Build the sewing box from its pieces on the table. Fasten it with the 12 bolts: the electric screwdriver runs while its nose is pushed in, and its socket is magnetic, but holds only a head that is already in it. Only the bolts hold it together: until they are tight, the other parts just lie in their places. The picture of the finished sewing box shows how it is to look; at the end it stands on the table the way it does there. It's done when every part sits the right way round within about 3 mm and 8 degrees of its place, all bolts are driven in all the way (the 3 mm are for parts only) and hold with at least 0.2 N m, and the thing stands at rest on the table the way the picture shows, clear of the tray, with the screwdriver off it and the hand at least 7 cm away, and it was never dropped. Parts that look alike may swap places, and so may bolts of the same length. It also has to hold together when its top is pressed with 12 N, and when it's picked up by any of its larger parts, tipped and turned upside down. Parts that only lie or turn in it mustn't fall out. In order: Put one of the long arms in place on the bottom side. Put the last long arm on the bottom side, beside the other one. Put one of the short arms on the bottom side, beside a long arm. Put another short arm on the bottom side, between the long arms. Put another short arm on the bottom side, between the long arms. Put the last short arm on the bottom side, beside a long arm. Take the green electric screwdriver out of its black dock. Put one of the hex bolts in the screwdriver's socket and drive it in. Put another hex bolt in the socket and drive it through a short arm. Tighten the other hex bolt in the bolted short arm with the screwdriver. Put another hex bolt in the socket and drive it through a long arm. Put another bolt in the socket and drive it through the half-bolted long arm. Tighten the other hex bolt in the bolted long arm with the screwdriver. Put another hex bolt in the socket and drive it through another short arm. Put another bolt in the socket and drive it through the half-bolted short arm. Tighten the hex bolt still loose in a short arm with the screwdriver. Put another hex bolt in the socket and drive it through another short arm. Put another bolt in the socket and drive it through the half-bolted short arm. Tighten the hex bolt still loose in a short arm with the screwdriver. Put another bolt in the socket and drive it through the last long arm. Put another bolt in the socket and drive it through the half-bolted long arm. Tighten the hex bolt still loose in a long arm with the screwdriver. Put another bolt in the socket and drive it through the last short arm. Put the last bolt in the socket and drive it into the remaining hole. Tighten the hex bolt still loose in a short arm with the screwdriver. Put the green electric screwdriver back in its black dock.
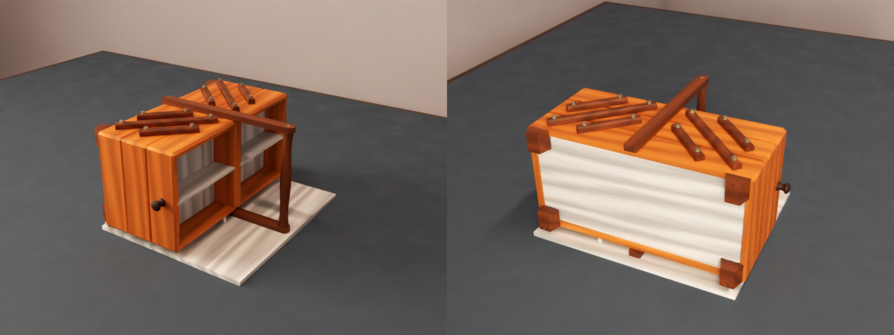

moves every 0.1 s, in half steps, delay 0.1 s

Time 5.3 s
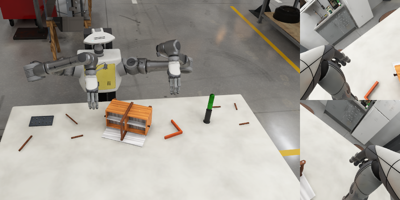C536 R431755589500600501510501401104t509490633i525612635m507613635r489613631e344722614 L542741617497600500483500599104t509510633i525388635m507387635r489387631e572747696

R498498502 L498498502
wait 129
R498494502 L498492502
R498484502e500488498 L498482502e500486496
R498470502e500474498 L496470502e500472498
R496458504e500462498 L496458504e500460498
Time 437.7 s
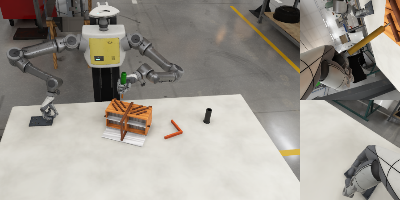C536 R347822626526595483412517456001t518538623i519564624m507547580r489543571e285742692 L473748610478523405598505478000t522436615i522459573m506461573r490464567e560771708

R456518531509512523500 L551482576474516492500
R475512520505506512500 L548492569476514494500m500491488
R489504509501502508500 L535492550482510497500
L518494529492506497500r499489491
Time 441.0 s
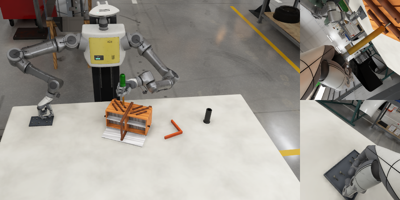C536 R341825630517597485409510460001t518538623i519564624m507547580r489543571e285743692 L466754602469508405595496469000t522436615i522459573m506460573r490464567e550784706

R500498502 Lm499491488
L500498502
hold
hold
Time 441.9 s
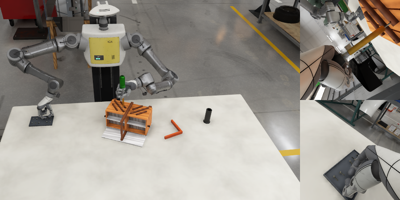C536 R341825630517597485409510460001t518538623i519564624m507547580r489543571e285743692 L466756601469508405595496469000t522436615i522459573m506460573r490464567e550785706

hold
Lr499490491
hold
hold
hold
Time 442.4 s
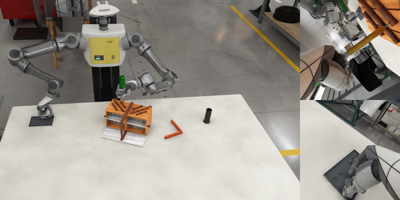C536 R341825630517597485409510460001t518538623i519564624m507547580r489543571e285743692 L466756601469509405595496469000t522436615i522459573m506461573r490464567e550785706

hold
L500500502i500492487m501491488
hold
hold
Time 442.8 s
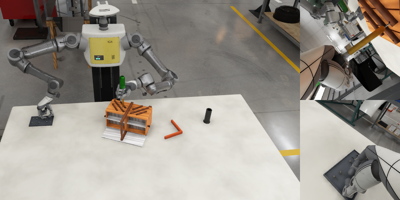C536 R341825630517597485409510460001t518538623i519564624m507547580r489543571e285743692 L466756601469509405595496469000t522436615i521459573m506461573r490464567e550785706

hold
L502498502m500491488
hold
hold
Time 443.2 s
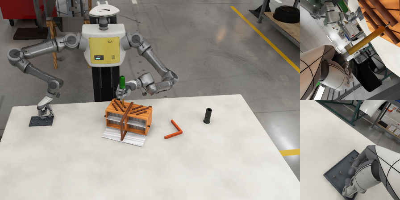C536 R341825630517597485409510460001t518538623i519564624m507547580r489543571e285743692 L466756601469509405595496469000t522436615i521459573m506461573r490464567e550785706

L500496502
L500492502
L500486502
L502480504r500489492
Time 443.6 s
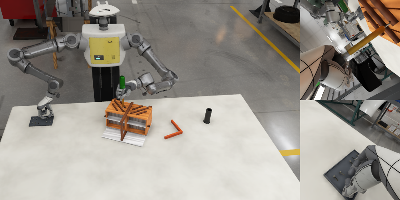C536 R341825630517597485409510460001t518538623i519564624m507547580r489543571e285743692 L466755601469509405595496469000t522436615i521459573m506461573r490464567e550784705

L505482508
L507488514
L511494521i501493487
L515496523
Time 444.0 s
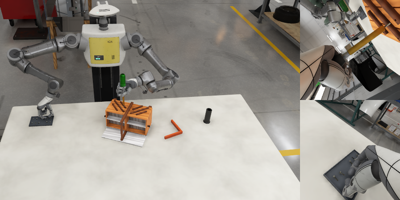C536 R341825630517597485409510460001t518538623i519564624m507547580r489543571e285743692 L468753604470509405595496469000t522436615i522459573m506460573r490464567e552783707

L513496519r499489492
L507496514
L503496508
hold
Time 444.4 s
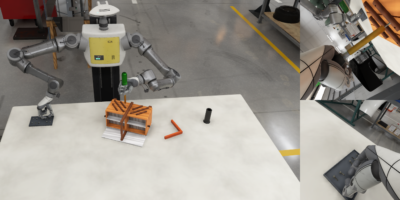C536 R341825630517597485409510460001t518538623i519564624m507547580r489543571e285743692 L469753606469509405595496469000t522436615i522459573m506460573r490464567e554783709

Lr498489491
Lm499491488
hold
hold
hold
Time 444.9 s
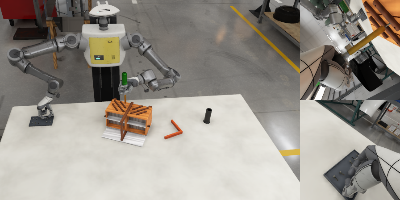C536 R341825630517597485409510460001t518538623i519564624m507547580r489543571e285743692 L469752606469509405595496469000t522436615i522459573m505461573r490464567e554783709

hold
Lm500491488
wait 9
Lm501491488
Lr499489492
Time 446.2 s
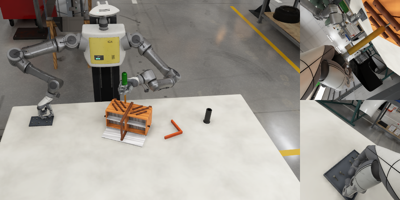C536 R341825630517597485409510460001t518538623i519564624m507547580r489543571e285743692 L469753606469509405595496469000t522436615i522459573m506460573r490464567e554783709

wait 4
Lm500491488
hold
hold
R500498500t500502499i500499499 L500498500
R500500496t500504499i500497499m499500499r500500499 L500498496
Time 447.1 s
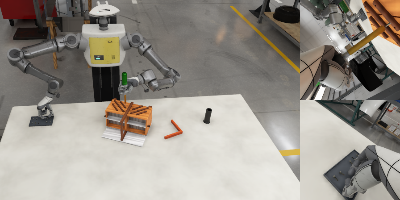C536 R341825630517597485409510460001t518538623i519564624m507547580r489543571e285743692 L469753606469508405595496469000t522436615i522459573m506460573r490464567e554783709

R501504490500498500500m500500498r500500497 L501498492r499490491
R499510480i500498499m500500497 L501500492m499491488
R499512478500496500500t500499500i500499500m500501502r500500501 L499500492
R499512484m500500502 L499500492i500492487
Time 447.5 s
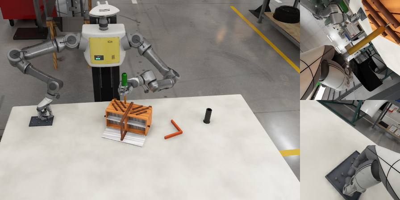C536 R341827626517597485409510459000t518542622i519561623m507547577r489543569e286745690 L469753604469509405595496469000t522436615i522459573m506461573r490464567e552783708

R500510494i500500501 L500500496
R500506500m500500501 L500502500
R502502502 L502502502
L504500504
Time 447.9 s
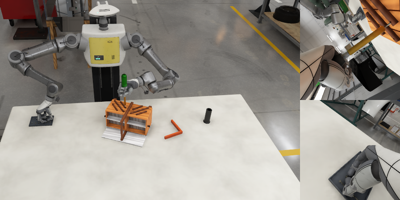C536 R341829624517597486410510458000t518540622i519562624m507547580r489543571e287746690 L469754603469508405595496469000t522436615i521459573m505461573r490464567e552784707

Lm500491489
R500498502 L498498506
hold
L502498500
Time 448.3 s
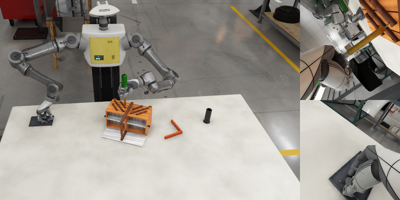C536 R341829624517597485410510458000t518540622i519562624m507547580r489543571e287746690 L469754603469509405595496469000t522436615i521459573m506460573r490464567e552784708

L504498498
L498498500m501491488
L496498500
L502496498
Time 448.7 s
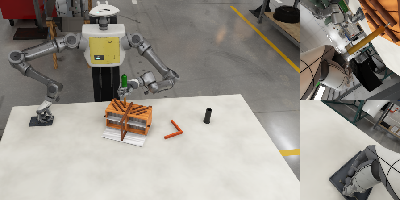C536 R341829624517597485410510458000t518540622i519562624m507547580r489543571e287746690 L468754602469509405595496469000t522436615i521459573m506460573r490464567e551784707

hold
L500498504r500489492
hold
L500498506i501493487m500491488
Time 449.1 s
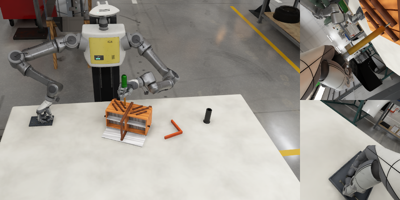C536 R341829624517597485410510458000t518540622i519562624m507547580r489543571e287746690 L469754602469509405595496469000t522436615i521459573m506460573r490464567e551784707

L504498506r499489492
hold
hold
hold
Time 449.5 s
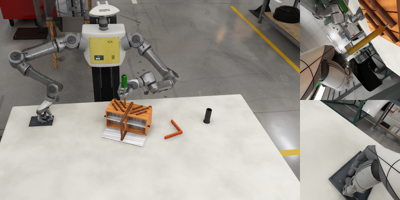C536 R341829624517597485410510458000t518540622i519562624m507547580r489543571e287746690 L469754603469509405595496469000t522436615i522459573m506460573r490464567e552784708

hold
hold
Lm499491488r498490491
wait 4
Lm500491488
hold
hold
R500500502t500502500i500497500 Lr499489492
Rt501504501i501495500
Ri501495500
R502496502t501505500i501496499
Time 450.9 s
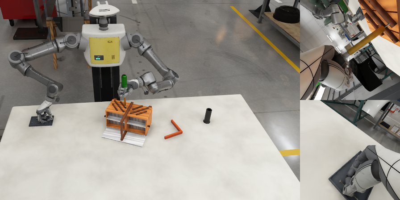C536 R341830624517597485410510458000t518542623i520559624m507547580r489543571e287746690 L469754603469509405595496469000t522436615i522459573m506460573r490464567e552784708

Rt500503498i500496498
R500498502t501505498i501494498m500500497r500500497
R500500502
Ri501495498m500500496r500500497
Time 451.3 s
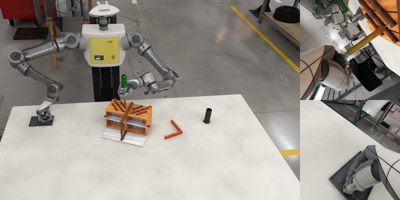C536 R341830624517597485410510458000t519544622i520557624m507547578r489543570e287746690 L469754603469509405595496469000t522436615i522459573m506460573r490464567e552784708

Rm500500497r500500497
Rm500500497r500500497 Lm501491488
Rm500500497r500500497
Ri500497498m500500497r500501498
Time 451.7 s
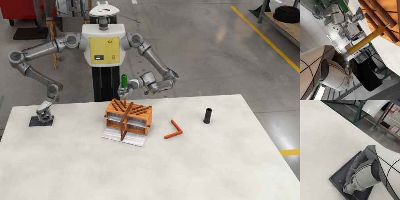C536 R341830624517597485410510458000t519544623i520556624m507547574r489543566e287746690 L469754603469509405595496469000t522436615i522459573m506460573r490464567e552784708

Rm500501498
hold
Rt500504499i500498499m500500501 Lm500491488
Rr500500501
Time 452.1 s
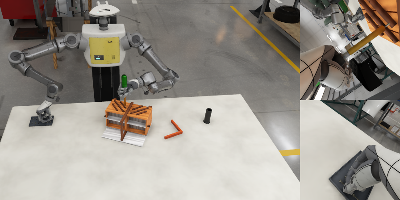C536 R341830624517597485410510458000t519544623i520556624m507548572r489544564e287746690 L469754603469508405595496469000t522436615i522459573m506460573r490464567e552784708

Rt500503499
Rm500500501
Rr500500501
Rm500500501 L500498502
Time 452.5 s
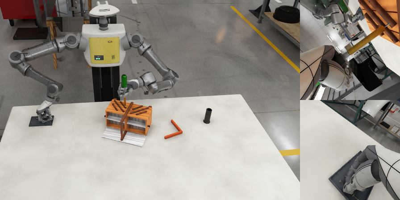C536 R341830624517597485410510458000t519544623i520556624m507547573r489544565e287746690 L469754603469508405595496469000t522436615i522459573m506460573r490464567e552784708

L500500502r499490491
L500502502m499491488
Rm499500501 L502502502
Rr500500501 L502502502
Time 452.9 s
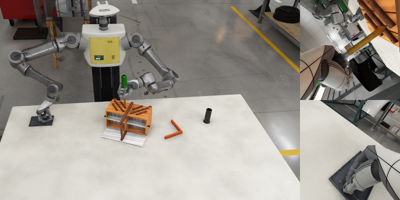C536 R341830624517597485410510458000t519544623i520556624m507547574r489544566e287746690 L469755603469509405595496469000t522436615i522459573m506460573r490464567e551785708

Rt500503499 L500502502
Rt500503499
L500500500i500492487
Rt500503498 L502500500
Rt500503498 L504500504m500491488
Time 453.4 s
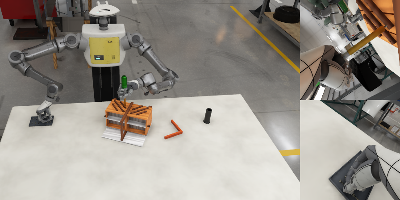C536 R341830624517597485410510458000t519544623i520556624m507547574r489544567e287746690 L469756602469509405595496469000t522436615i521459573m505460573r490464567e551785708

Rt500503498 L502500506
Rt500503499 L498500506
Rt499503499 L496500502
Rt499503499 L496500498r500489492
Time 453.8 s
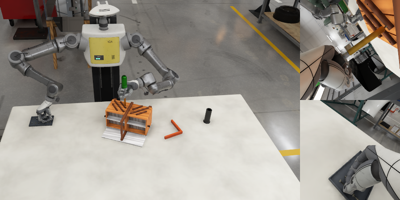C536 R341830624517597485410510458000t519544622i520556624m507547574r489544567e287746690 L469756603469509405595496469000t522436615i521459573m506460573r490464567e551784708

Rt499503499 L500500498
Rt499503499 L504498498m501491488
Rt499503499 L506498500
Rt499503499 L504500504
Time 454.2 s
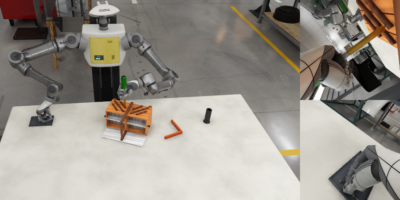C536 R341830624517597485410510458000t519544623i520556624m507547574r489544567e287746690 L469756602469510405595496469000t522436615i521459573m506460573r490464567e551784708

Rt499503498 Li501493487
Rt499503498 L500500504
Rt499503499 Lr499489491
Rt499503499 L500498502
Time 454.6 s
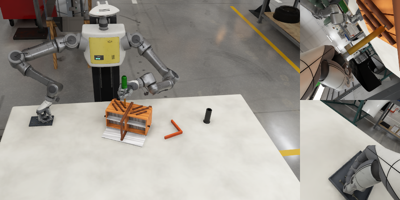C536 R341830624517597485410510458000t519544622i520556624m507547574r489544567e287746690 L469756602470510405595496469000t522436615i522459573m506460573r490464567e551785708

Rt499503499
Rt499503499 Lm500492488r498489491
Rt499503499
Rt499503499
Rt499503499 Lm499491488
Rt499503499
Rt499503499
Rt499503499
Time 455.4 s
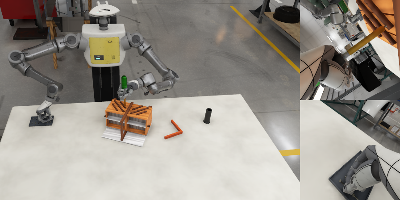C536 R341830624517597485410510458000t519544623i520556624m507547574r489544567e287746690 L469756602470509405595496469000t522436615i522459573m505461573r490464567e551785708

Rt499503498
Rt499503498
Rt499503499 Lr499489492
Rt499503499 Lm500491488
Rt499503499
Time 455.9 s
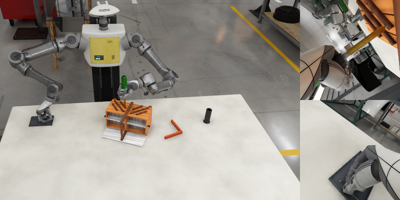C536 R341830624517597485410510458000t519544622i520556624m507547574r489544567e287746690 L469756602470509405595496469000t522436615i522459573m506460573r490464567e551785708

Rt499503499
Rt499503499
Rt499503499
Rt499503499
Rt499503499 Lm501491488
Rt499503499
Rt499503499
Rt499503498
Rt499503498
Rt499503499
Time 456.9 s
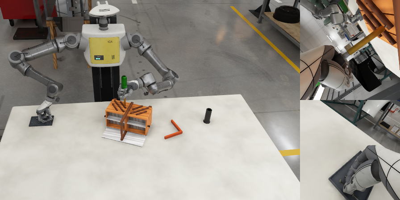C536 R341830624517597485410510458000t519544622i520556624m507547574r489544567e287746690 L469756602470509405595496469000t522436615i522459573m506460573r490464567e551785708

Rt499503499
Rt499503499 Lm500491488
Rt499503499
Rt499503499
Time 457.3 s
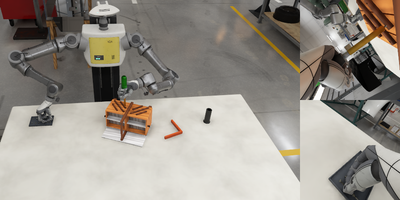C536 R341830624517597485410510458000t519544623i520556624m507547574r489544567e287746690 L469756602470509405595496469000t522436615i522459573m506460573r490464567e551785708

Rt499503499
Rt499503499
Rt499503499
Rt499503499 Lm499491488
Rt499503499
Rt499503498 Lr499490491
Rt499503498
Rt499503499
Rt499503499
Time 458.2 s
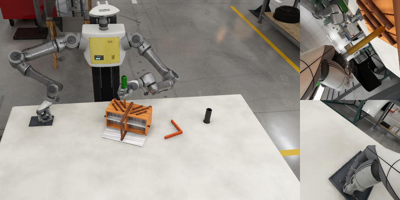C536 R341830624517597485410510458000t519544622i520556624m507547574r489544567e287746690 L469756602470509405595496469000t522436615i522459573m506461573r490464567e551785708

Rt499503499 Lm500491488
Rt499503499 L500500502
Rt499503499 L500502500
Rt499503499
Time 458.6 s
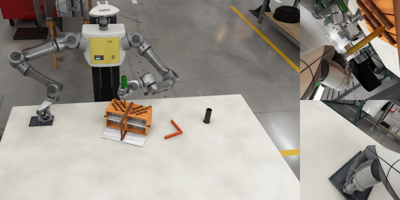C536 R341830624517597485410510458000t519544623i520556624m507547574r489544567e287746690 L469756602470510405595496469000t522436615i522459573m506461573r490464567e551785708

Rt499503499 L500504500
Rt499503499 L500506502
Rt499503499 L502506502
Rt499503498 Lr499489492
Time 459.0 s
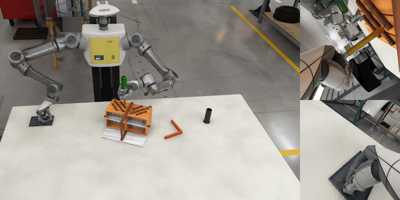C536 R341830624517597485410510458000t519544623i520556624m507547574r489544567e287746690 L469757602470510405595496469000t522436615i522459573m506461573r490464567e551785708

Rt499503498 Lm501491488
Rt499503498 L500504502
Rt499503499
Rt499503499
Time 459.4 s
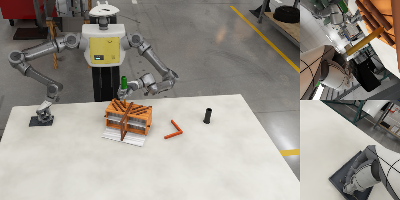C536 R341830624517597485410510458000t519544622i520556623m507547574r489544567e287747690 L469757602470510405595496469000t522436615i522459573m506461573r490464567e551785708

Rt499503499
Rt499503499
Rt499503499 Li500492487
Rt499503499 L500504502m500491488
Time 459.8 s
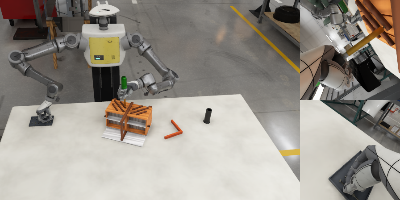C536 R341830624517597485410510458000t519544622i520556624m507547574r489544567e287747690 L469757602470510405595496469000t522436615i522459573m506461573r490464567e551785708

Rt499503499
Rt499503499
Rt499503499
Rt499503499 L502504502
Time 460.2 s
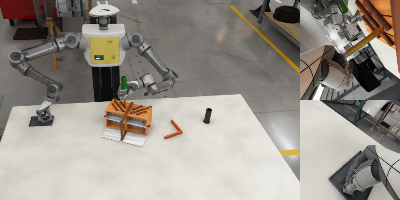C536 R341830624517597485410510458000t519544623i520556624m507547574r489544567e287747690 L469757602470510405595496469000t522436615i521459573m506460573r490464567e551785708

Rt499503499
Rt499503498
Rt499503498 Li501492487
Rt499503499
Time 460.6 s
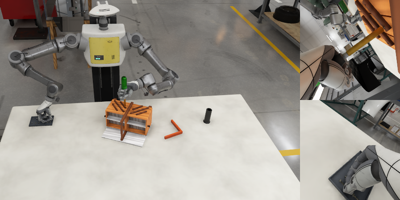C536 R341830624517597485410510458000t519544622i520556624m507547574r489544567e287747690 L469758602470510405595496469000t522436615i521459573m506460573r490464567e551785708

Rt499503499 L500504502
Rt499503499
Rt499503499
Rt499503499 Lm500491488
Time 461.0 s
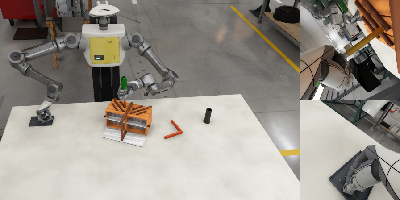C536 R341830624517597485410510458000t519544623i520556624m507547574r489544567e287747690 L469758602470510405595496469000t522436615i522459573m506460573r490464567e551785708

Rt499503499
Rt499503499
Rt499503499 Lr500489491
Rt499503499
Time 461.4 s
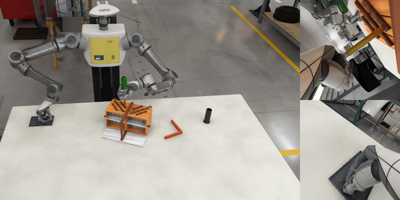C536 R341830624517597485410510458000t519544623i520556624m507547574r489544567e287747690 L469758602470510405595496469000t522436615i522459573m506460573r490464567e551785708

Rt499503498
Rt499503498
Rt499503498
Rt499503499 Lr499489491
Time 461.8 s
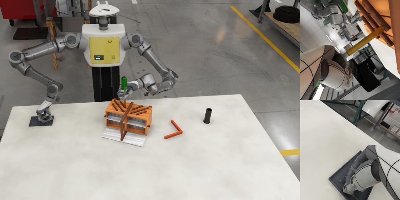C536 R341830624517597485410510458000t519544622i520556623m507547574r489544567e287747690 L469758602470510405595496469000t522436615i522459573m506461573r491464567e551785708

Rt499503499
Rt499503499
Rt499503499
Rt499503499
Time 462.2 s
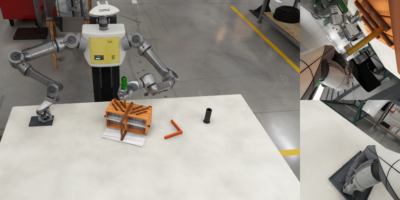C536 R341830624517597485410510458000t519544622i520556624m507547574r489544567e287747690 L469758602470510405595496469000t522436615i522459573m506461573r490464567e551785708

Rt499503499 Lr498489492
Rt499503499
Rt499503499 L500500502
Rt499503499 L500494504
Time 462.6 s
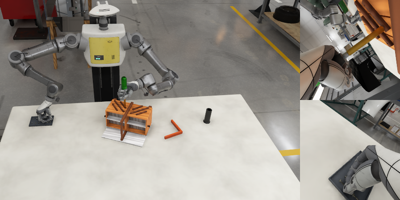C536 R341830624517597485410510458000t519544623i520556624m507547574r489544567e287746690 L469758602470510405595496469000t522436615i522459573m506460573r490464567e551785708

Rt499503499 L502492506
Rt499503499
Rt499503499 L500494504
Rt499503498
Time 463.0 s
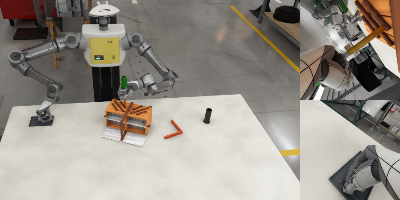C536 R341830624517597485410510458000t519544623i520556624m507547574r489544567e287746690 L469757603469509405595496469000t522436615i522459573m506460573r490464567e551785708

Rt499503498 Lm499491488
Rt499503498
Rt499503499
Rt499503499 L502494502r499490491
